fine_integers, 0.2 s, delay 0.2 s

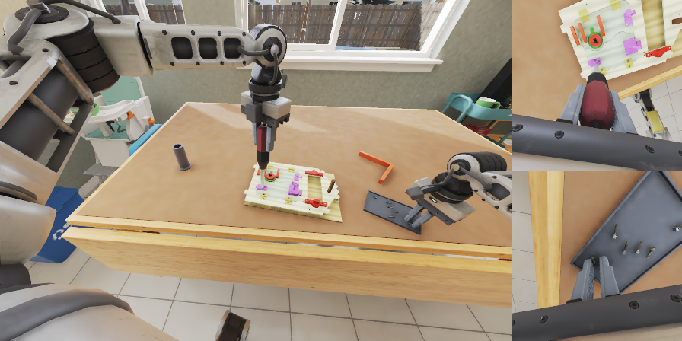R 531 -315 15, 0 0 -100, 78 62 0, 10. L 488 137 210, 1 -1 -100, -42 -91 0, 34. Base. Head 20 42. Camera 119 28 458, 70 25 -67, 34 -94 0
53141,-31546,1498,13691,28262,13,1024,48798,13744,20962,30637,-6795,229,3418,0,0,0,3419,7322

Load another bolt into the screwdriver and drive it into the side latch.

53128,-31554,1345,13689,28273,-2,1023,48790,13721,21091,30635,-6799,197,45,-3,9,2,3419,7322
